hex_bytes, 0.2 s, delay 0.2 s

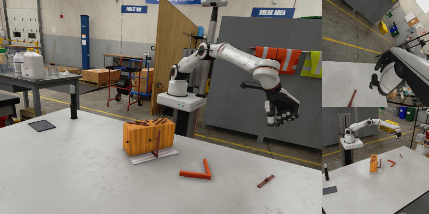R 571 293 785, 13 97 -21, 85 0 52, 5, tips 25 48 155, 26 86 156, 9 62 105, -14 57 93, -30 55 84. Base. Camera 503, 3 30 95, 100 -10 0

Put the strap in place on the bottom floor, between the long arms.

7CF76B82B83385592BF6C800800800800800800800800800800800800800800800800800800
